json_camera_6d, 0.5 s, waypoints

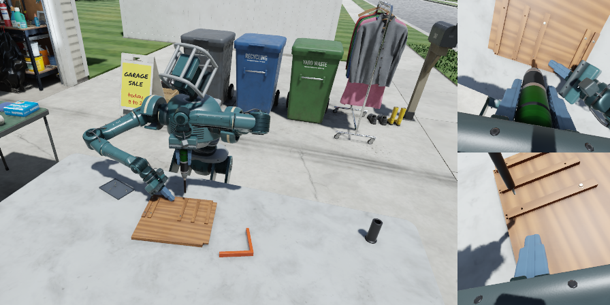R -265 211 1391, 65 73 21, -26 48 -84, 0. L -190 38 1279, -4 86 51, -100 -4 -1, 35. Base. Camera 930, 4 -86 -51
{"right": {"position": [-0.265, 0.211, 1.391], "rotation": [0.713, -0.489, -0.503, -0.262, 0.479, -0.838], "gripper": 0.000}, "left": {"position": [-0.190, 0.038, 1.279], "rotation": [-0.013, 0.507, -0.862, -0.999, -0.044, -0.011], "gripper": 0.035}, "base": [0.000, 0.000, 0.000]}

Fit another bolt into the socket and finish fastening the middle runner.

{"right": {"position": [-0.265, 0.214, 1.393], "rotation": [0.717, -0.482, -0.504, -0.263, 0.481, -0.836], "gripper": 0.000}, "left": {"position": [-0.191, 0.060, 1.289], "rotation": [-0.013, 0.508, -0.861, -0.999, -0.045, -0.011], "gripper": 0.000}, "base": [0.000, 0.000, 0.000]}
